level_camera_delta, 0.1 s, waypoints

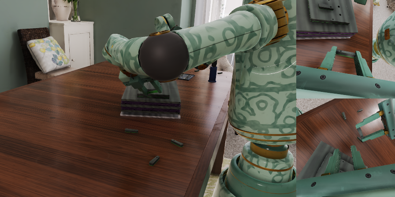R 65 214 987, -2 74 -67, -71 -48 -51, 26. L 25 260 879, 49 70 52, 86 -32 -39, 42. Base. Camera 391, 1 31 95, 100 -4 0

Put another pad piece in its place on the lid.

R502500499498494506500 L510494530500501502490 B500500500
